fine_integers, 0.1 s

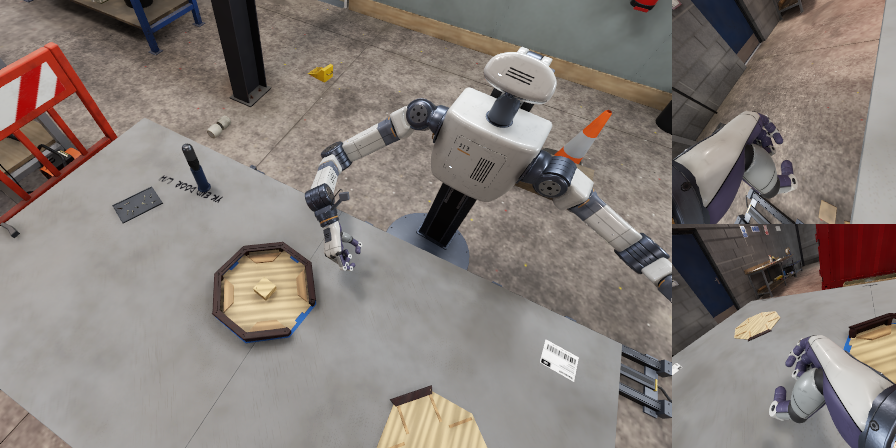R 578 -135 128, -18 79 -58, 97 25 4, 20, tips 17 22 106, 17 71 107, 7 43 74, -10 40 66, -21 39 59. L 415 785 92, 7 -13 -99, -60 -79 6, 15, tips 17 -26 107, 17 -69 108, 7 -43 74, -10 -40 66, -21 -39 59. Base. Camera 1020 37 1048, -47 -27 -84, -57 82 5
57800,-13542,12831,-13928,-18318,-7566,2007,1688,2222,10618,1672,7136,10746,651,4320,7385,-1030,4007,6595,-2105,3937,5934,41474,78537,9194,28752,-9634,1708,1539,1680,-2565,10667,1704,-6885,10780,660,-4322,7445,-994,-4046,6555,-2144,-3886,5910,0,0,0

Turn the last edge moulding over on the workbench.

57760,-13520,12882,-13953,-18320,-7589,2024,1666,2250,10698,1676,7089,10775,653,4335,7352,-1032,4001,6591,-2068,3858,5863,41445,78566,9176,28758,-9631,1661,1539,1676,-2570,10672,1702,-6890,10776,661,-4323,7456,-994,-4075,6533,-2137,-3960,5952,-520,5167,1023
